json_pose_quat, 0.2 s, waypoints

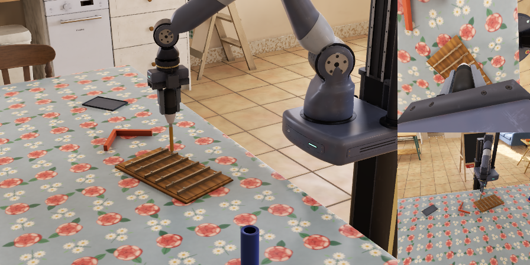R 489 -186 165, 0 -1 -100, -100 6 0, 36. Base. Camera 1099 1287 773, -39 -83 -40, -90 44 -3
{"arm": {"position": [0.489, -0.186, 0.165], "rotation": [0.003, 0.685, -0.729, 0.006], "gripper": 0.036}, "base": [0.000, 0.000, 0.000]}

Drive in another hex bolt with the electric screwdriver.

{"arm": {"gripper": 0.000}}
